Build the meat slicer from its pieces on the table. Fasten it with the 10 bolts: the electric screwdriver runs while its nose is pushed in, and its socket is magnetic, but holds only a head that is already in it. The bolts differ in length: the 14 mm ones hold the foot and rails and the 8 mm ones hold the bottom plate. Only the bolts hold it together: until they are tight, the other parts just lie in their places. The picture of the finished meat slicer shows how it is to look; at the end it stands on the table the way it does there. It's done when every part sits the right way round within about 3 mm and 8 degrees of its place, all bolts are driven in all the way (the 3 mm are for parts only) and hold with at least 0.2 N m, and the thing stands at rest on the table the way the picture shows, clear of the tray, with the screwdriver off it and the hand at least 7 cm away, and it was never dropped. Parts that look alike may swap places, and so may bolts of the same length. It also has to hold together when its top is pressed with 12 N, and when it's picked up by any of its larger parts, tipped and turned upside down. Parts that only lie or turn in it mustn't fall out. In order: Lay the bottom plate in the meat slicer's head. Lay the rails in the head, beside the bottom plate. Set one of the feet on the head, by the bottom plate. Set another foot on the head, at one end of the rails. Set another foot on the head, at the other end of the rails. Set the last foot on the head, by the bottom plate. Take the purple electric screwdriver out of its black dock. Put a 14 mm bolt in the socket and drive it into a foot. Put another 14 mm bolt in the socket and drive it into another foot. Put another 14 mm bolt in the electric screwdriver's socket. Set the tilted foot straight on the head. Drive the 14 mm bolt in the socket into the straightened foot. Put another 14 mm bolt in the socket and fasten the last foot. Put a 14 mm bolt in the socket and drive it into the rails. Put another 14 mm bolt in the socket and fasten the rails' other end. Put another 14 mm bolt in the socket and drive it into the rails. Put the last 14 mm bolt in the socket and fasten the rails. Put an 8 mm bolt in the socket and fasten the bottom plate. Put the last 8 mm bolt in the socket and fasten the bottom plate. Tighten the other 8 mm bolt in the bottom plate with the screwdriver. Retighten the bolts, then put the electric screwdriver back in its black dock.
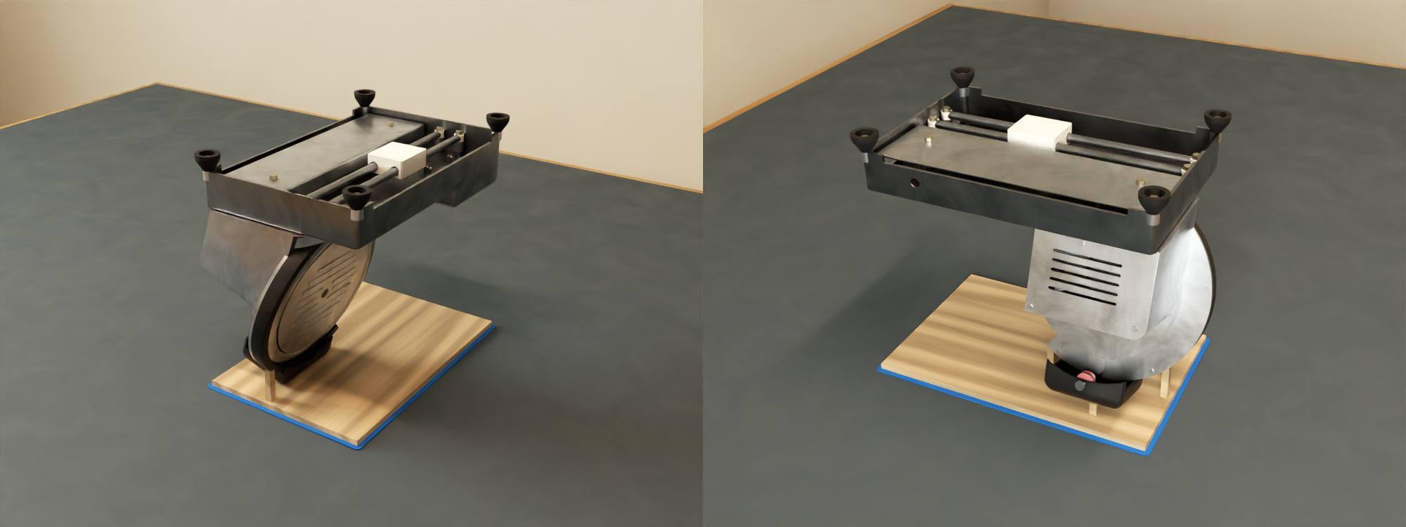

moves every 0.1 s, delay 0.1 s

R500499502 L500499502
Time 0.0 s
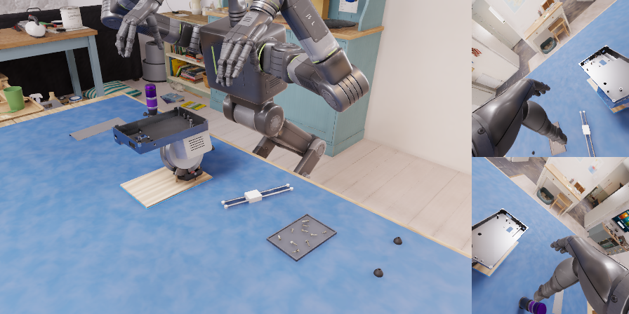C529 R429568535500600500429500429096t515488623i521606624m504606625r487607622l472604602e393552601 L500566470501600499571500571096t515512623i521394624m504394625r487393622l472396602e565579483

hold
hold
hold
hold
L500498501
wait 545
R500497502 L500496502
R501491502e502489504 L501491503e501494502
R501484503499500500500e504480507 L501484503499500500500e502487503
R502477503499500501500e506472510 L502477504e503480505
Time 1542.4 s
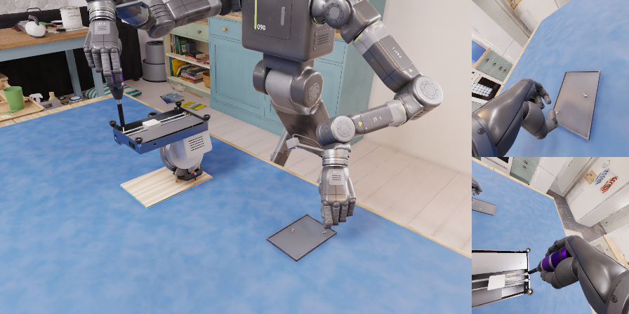C529 R425572476501600497518497402028t517527625i524570625m506569625r490543556l478542551e433553571 L551647433501600496507504600004t518467607i518439608m507457574r490460566l479461559e622592500

hold
hold
hold
hold
hold
Rt502532487
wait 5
R500500502
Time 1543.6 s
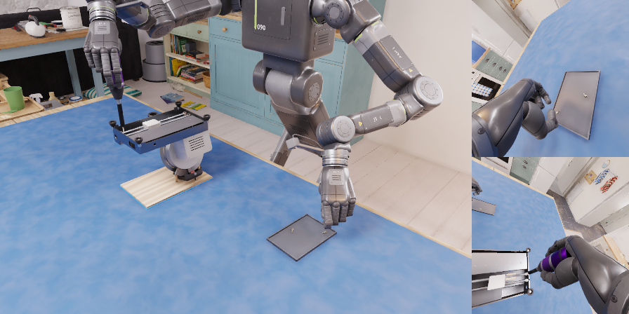C529 R425572476501600497518497402028t517527625i524570625m506570625r490543556l478542551e433553571 L551647433501600496507504600004t518467607i518439608m507457574r490460566l479461559e622592500

R500502502
R500503502500500499500
R500502502
R500501502
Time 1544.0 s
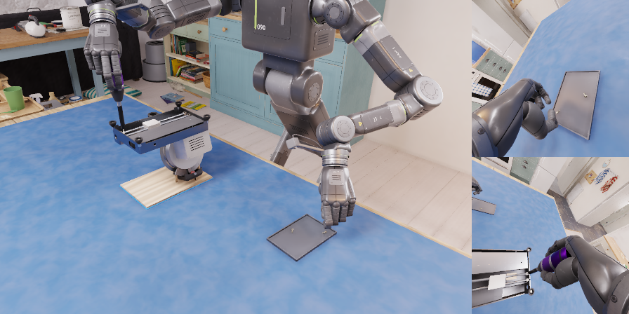C529 R425574476502600497518497402028t517527625i524570625m506570625r490543556l478542551e433553571 L551647433501600496507504600004t518467607i518439608m507457574r490460566l479461559e622592500

R500500502
R500499502
R500499501
hold
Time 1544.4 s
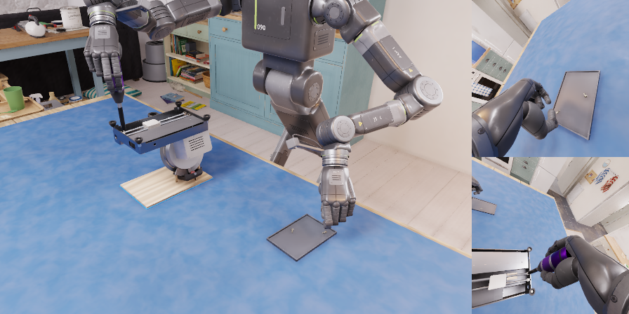C529 R425575476502600497518497402028t517527625i524570625m506570625r490543556l478542551e433554571 L551647433501600496507504600004t518467607i518439608m507457574r490460566l479461559e622592500

hold
R500499502
hold
hold
R500498502t503532487
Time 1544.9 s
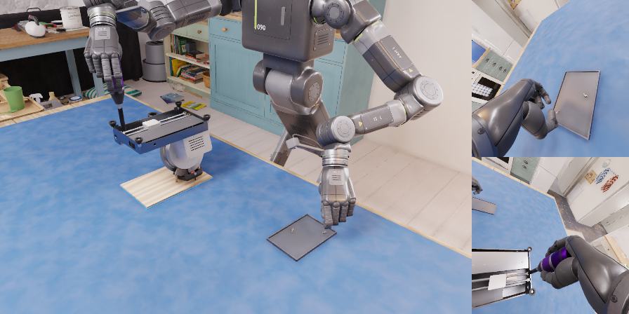C529 R424576476502600497518497402028t517527625i524570625m506570625r490543556l478542551e433554571 L551647433501600496507504600004t518467607i518439608m507457574r490460566l479461559e622592500

hold
R501499502
hold
hold
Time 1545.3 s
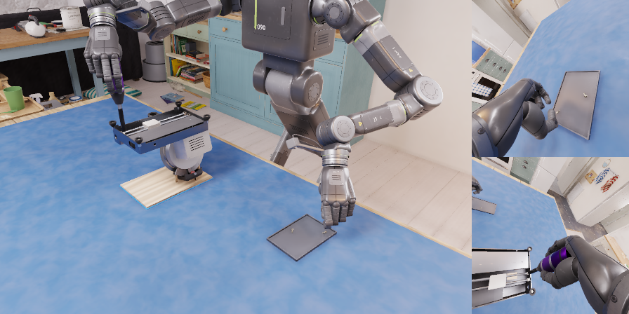C529 R424576476502600497518497402028t518527624i524570625m506569625r490543556l478542551e433554571 L551647433501600496507504600004t518467607i518439608m507457574r490460566l479461559e622592500

hold
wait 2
Re510511491
hold
hold
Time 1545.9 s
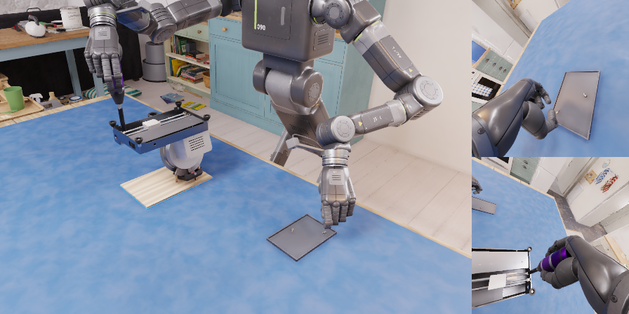C529 R425576476502600497518497402028t518527624i524570625m506569625r490543556l478542551e434556571 L551647433501600496507504600004t518467607i518439608m507457574r490460566l479461559e622592500

Rt502532488
R500500502
R500503502
R500506502
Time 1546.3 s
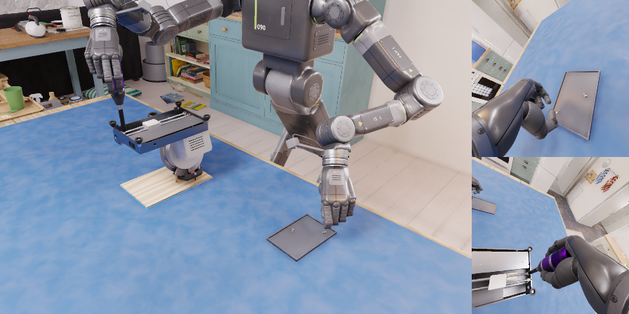C529 R425576476502600497518497402028t517527625i524570625m506569625r490543556l478542551e436558570 L551647433501600496507504600004t518467607i518439608m507457574r490460566l479461559e622592500

R501505502
R500506502
R500507502
R499507502
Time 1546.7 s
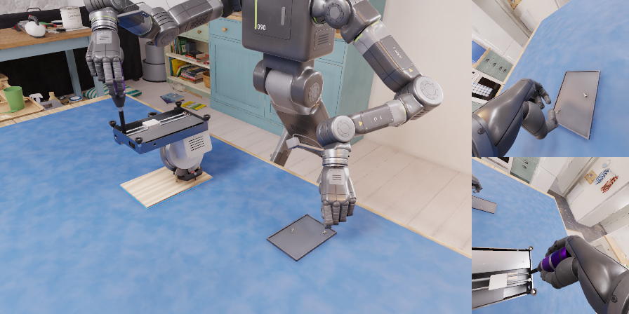C529 R425578476502600497518496402028t517527625i524570625m506569625r490543556l478542551e436559570 L551647433501600496507504600004t518467607i518439608m507457574r490460566l479461559e621592500

R500507502
R499508502
R499508501
R499508501
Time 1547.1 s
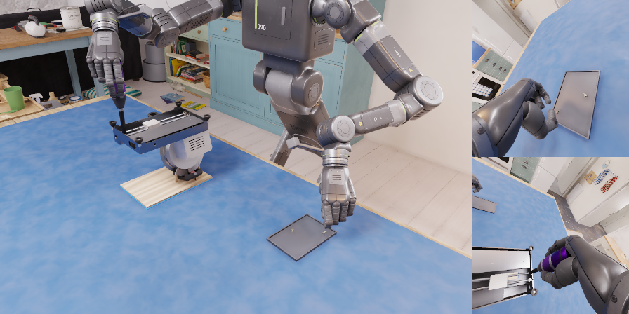C529 R425579476501600496518496402027t517527625i524570625m506569625r490543556l478542551e436560570 L551647433501600496507504600004t518467607i518439608m507457574r490460566l479461559e621592500

R499509502i497484495
R499509502
hold
R499510501
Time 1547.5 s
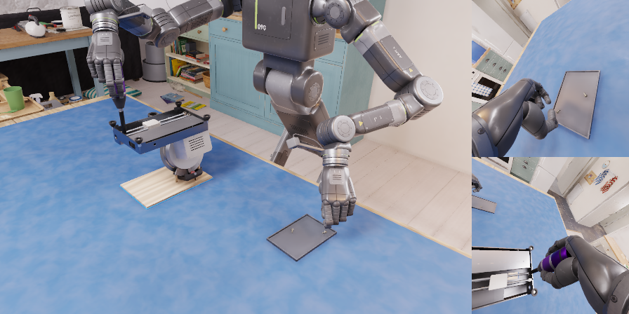C529 R425579476501600496518496402028t517527625i523570625m506569625r490543556l478542551e436560570 L552646433501600496507504600004t518467607i518439608m507457574r490460566l479461559e621592500

hold
Rm500485494
R499510502
Rt501532487
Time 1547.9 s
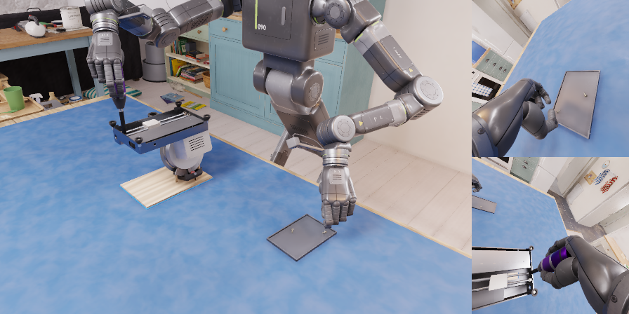C529 R425579476501600496518496402028t517527625i523570625m506569624r490543556l478542551e436560570 L552646433501600496507504600004t518467607i518439608m507457574r490460566l479461559e621592500

R498511502
hold
Rt502532488
hold
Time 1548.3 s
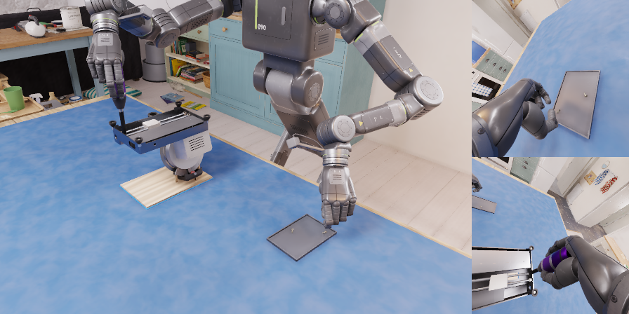C529 R425579476501600496518496402028t517527624i523570624m506569624r490543556l478542551e436560570 L552646433501600496507504600004t518467607i518439608m507457574r490460566l479461559e621592500

hold
hold
hold
R498511502
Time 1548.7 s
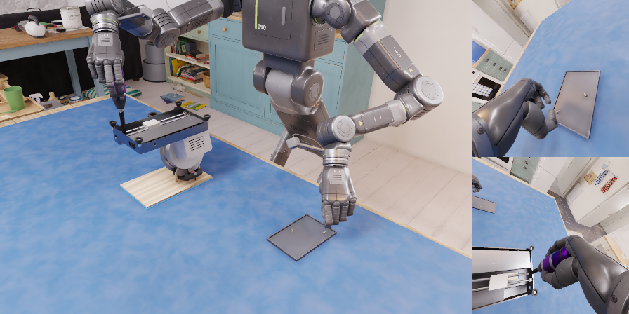C529 R425579476502600496518496402028t517527624i523570624m506569624r490543556l478542551e436560570 L552646433501600496507504600004t518467607i518439608m507457574r490460566l479461559e621592500

hold
hold
hold
hold
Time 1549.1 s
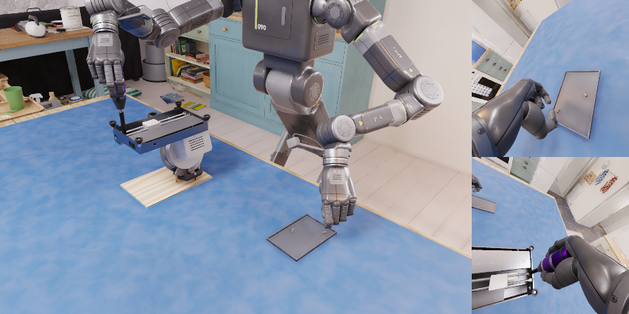C529 R425579476502600496518496402028t517527624i523570624m506569624r490543556l478542551e436560570 L552646433501600496507504600004t518467607i518439608m507457574r490460566l479461559e621592500

hold
R499511501
hold
hold
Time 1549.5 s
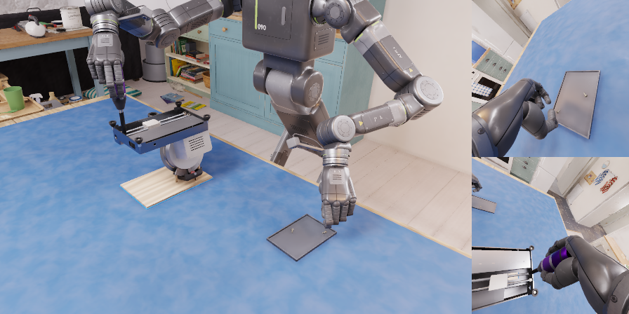C529 R425580476502600496518496402028t517527624i523570624m506569624r490543556l478542551e436560570 L552646433501600496507504600004t518467607i518439608m507457574r490460566l479461559e621592500

R498511502
hold
hold
hold
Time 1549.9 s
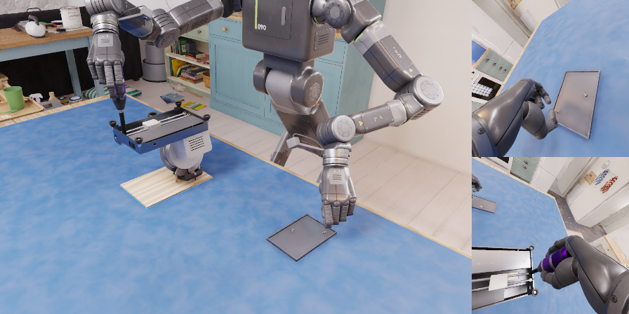C529 R425580476502600496518496402028t517527624i523570624m506569624r490543556l478542551e436561570 L552646433501600496507504600004t518467607i518439608m507457574r490460566l479461559e621592500

hold
hold
hold
hold
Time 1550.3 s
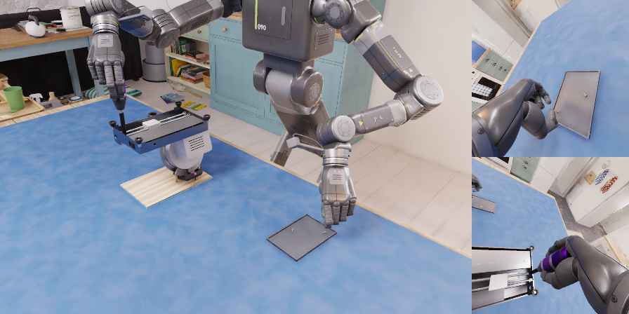C529 R425580476502600496518496402028t517527624i523570624m506569624r490543556l478542551e436561570 L552646433501600496507504600004t518467607i518439608m507457574r490460566l479461559e621592500

R498511502
hold
hold
hold
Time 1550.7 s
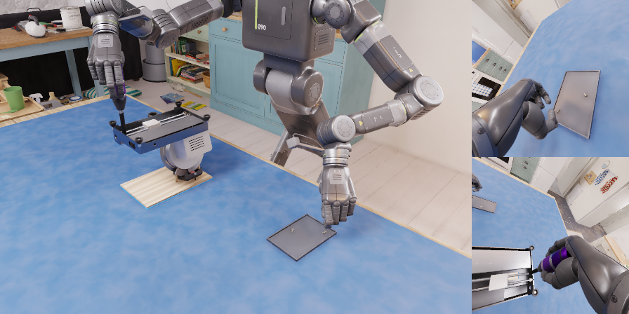C529 R425580476502600496519496402028t512527624i524569624m507571625r490543556l478542551e436561570 L552646433501600496507504600004t518467607i518439608m507457574r490460566l479461559e621592500

Rt511532488i498486496m499482494
R497511501
Ri498485496m499483494
hold
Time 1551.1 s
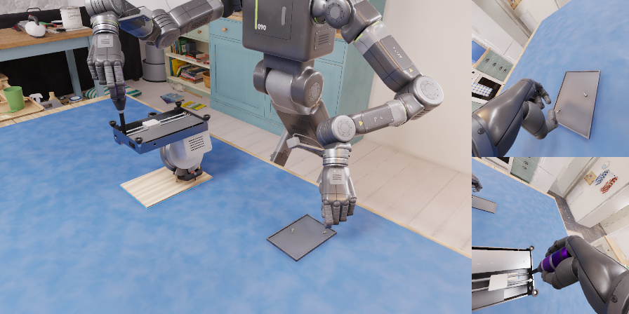C529 R425580476502600496519495402028t516526624i524569624m507570624r490543556l478542551e436561570 L552646433501600496507504600004t518467607i518439608m507457574r490460566l479461559e621592500

hold
Rt505533487
hold
hold
Re521521487
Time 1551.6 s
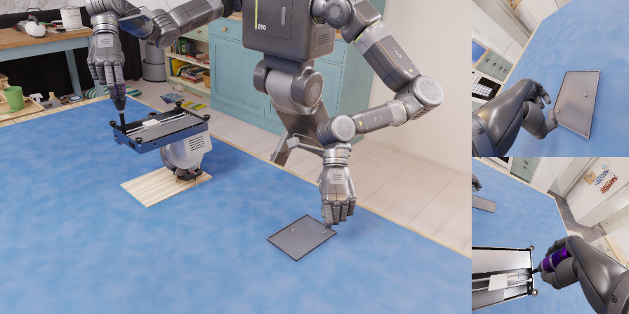C529 R425580476501600496518496402028t517527624i524569625m507570624r490543556l478542551e436561570 L552646433501600496507504600004t518467607i518439608m507457574r490460566l479461559e621592500

hold
hold
Rt502534487i498486497m499485495
hold
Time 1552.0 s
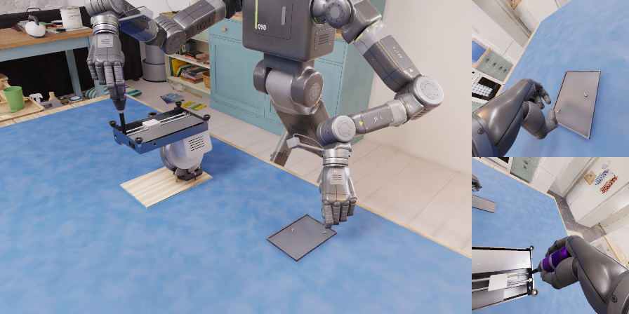C529 R425580476501600496518496402028t517527624i524570625m506569624r490543556l478542551e441565567 L552646433501600496507504600004t518467607i518439608m507457574r490460566l479461559e621592500

Ri498485496
hold
hold
hold
